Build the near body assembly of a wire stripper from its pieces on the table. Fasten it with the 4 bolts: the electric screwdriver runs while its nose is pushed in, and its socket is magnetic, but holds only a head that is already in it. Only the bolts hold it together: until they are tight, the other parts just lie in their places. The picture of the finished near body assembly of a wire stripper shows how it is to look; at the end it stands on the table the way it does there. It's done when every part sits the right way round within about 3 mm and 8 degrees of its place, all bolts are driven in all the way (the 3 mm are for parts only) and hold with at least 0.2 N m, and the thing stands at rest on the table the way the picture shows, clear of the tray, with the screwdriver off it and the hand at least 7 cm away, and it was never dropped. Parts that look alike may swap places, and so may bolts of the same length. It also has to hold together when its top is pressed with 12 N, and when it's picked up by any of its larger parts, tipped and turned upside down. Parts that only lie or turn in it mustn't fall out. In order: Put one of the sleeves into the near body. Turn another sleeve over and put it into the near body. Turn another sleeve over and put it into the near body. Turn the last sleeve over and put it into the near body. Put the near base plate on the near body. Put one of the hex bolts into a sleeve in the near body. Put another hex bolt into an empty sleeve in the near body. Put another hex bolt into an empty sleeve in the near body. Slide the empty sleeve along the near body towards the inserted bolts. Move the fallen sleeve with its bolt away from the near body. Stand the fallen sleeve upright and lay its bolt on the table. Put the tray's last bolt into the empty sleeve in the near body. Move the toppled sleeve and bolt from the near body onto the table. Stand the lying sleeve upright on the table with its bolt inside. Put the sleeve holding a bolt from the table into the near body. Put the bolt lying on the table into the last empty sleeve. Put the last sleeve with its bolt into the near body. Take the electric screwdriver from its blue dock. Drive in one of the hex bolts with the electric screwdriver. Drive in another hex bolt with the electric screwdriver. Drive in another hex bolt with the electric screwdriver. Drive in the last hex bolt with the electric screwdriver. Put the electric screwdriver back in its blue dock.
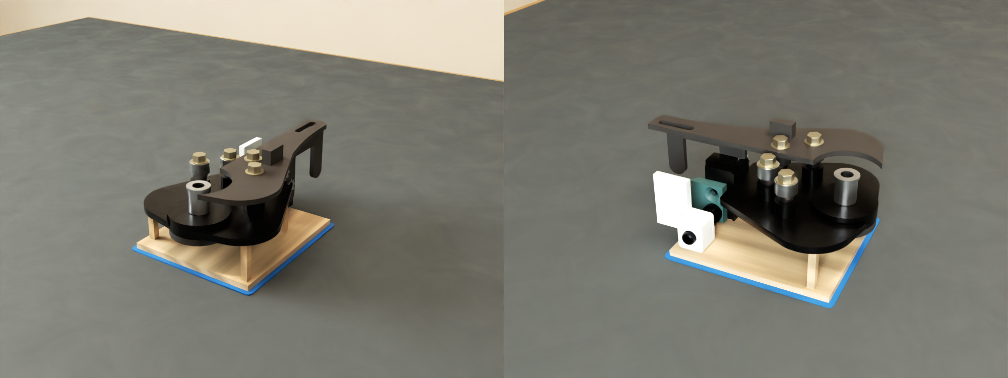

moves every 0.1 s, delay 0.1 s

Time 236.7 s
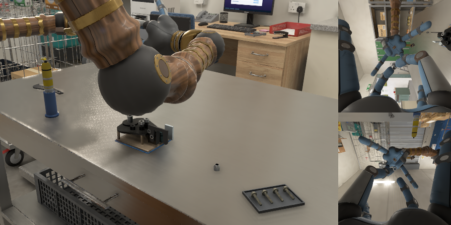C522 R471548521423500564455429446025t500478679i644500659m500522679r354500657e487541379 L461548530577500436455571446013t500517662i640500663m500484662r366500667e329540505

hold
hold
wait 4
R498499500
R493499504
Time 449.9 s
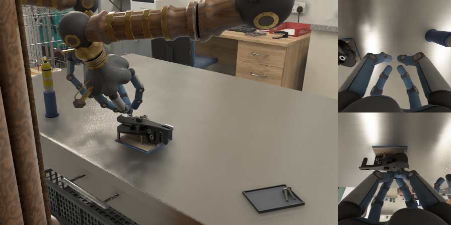C522 R472594488534583544478461589006t500491679i511502680m501517678r482499678e546516431 L437597531500600500400500492028t500524679i524500679m500476679r477501679e348504482

R501503499503500497500
R500501499
hold
hold
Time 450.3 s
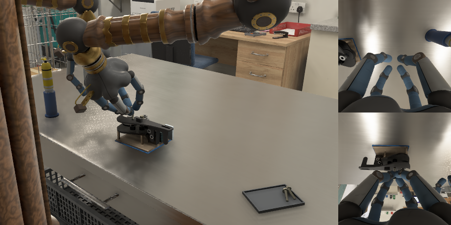C522 R472595488536581547476459588006t500491679i511502680m501517678r482499678e545516431 L437597531500600500400500492028t500524679i524500679m500476679r477501679e348504482

hold
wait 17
R499500498
hold
hold
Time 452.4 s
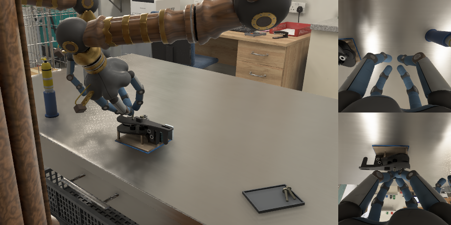C522 R472595488536581547476460588006t500491679i511502680m501517678r482499678e545516431 L437597531500600500400500492028t500524679i524500679m500476679r477501679e348504482

hold
hold
hold
R500500499
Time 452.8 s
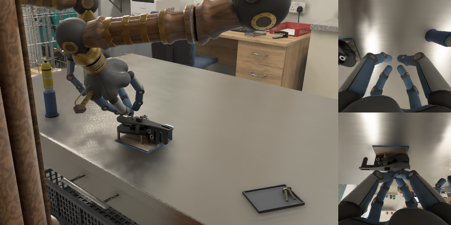C522 R472595488536581547476459588006t500491679i511502680m501517678r482499678e545516431 L437597531500600500400500492028t500524679i524500679m500476679r477501679e348504482

R500501500
R500502500
R500502499
hold
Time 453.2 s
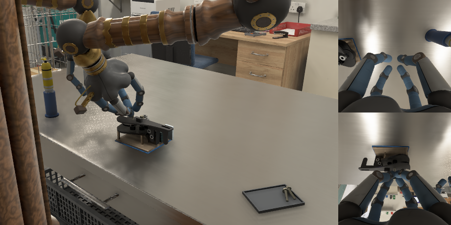C522 R472596488536581547476460588006t500491679i511502680m501517678r482499678e545517431 L437597531500600500400500492028t500524679i524500679m500476679r477501679e348504482

hold
hold
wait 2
R499501499
R499503499
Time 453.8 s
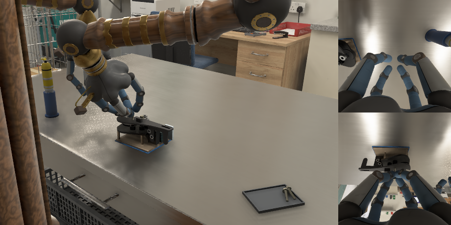C522 R472596488536581547476459588006t500491679i511502680m501517678r482499678e545517431 L437597531500600500400500492028t500524679i524500679m500476679r477501679e348504482

R499504498e499499503
R500503498
R500502499
hold
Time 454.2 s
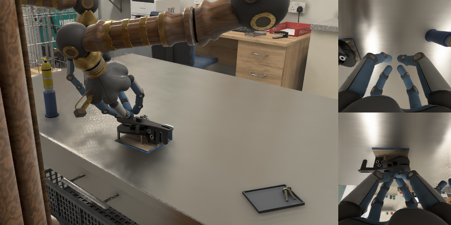C522 R472598488536581547476459588006t500491679i511502680m501517678r482499678e545517431 L437597531500600500400500492028t500524679i524500679m500476679r477501679e348504482

hold
hold
hold
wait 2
R499498500
